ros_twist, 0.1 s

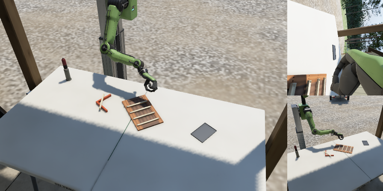R 528 -521 117, 23 -68 -69, 97 21 11, 0, tips 17 39 107, 19 52 108, 7 43 68, -10 41 60. Base. Camera 1077 -1698 1197, -35 68 -65, 89 45 -1

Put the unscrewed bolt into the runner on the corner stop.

twist: {linear: {x: -0.009, y: -0.004, z: -0.002}, angular: {x: 0.00, y: 0.00, z: 0.00}}
gripper: {position: 0.000}
thumb: {thumb_x: 0.000, thumb_y: 0.000, thumb_z: 0.000}
index: {index_x: 0.000, index_y: 0.000, index_z: 0.000}
middle: {middle_x: 0.000, middle_y: 0.000, middle_z: 0.000}
ring: {ring_x: 0.000, ring_y: 0.000, ring_z: 0.000}
cmd_vel: {linear: {x: -0.018, y: 0.000}, angular: {z: -0.16}}
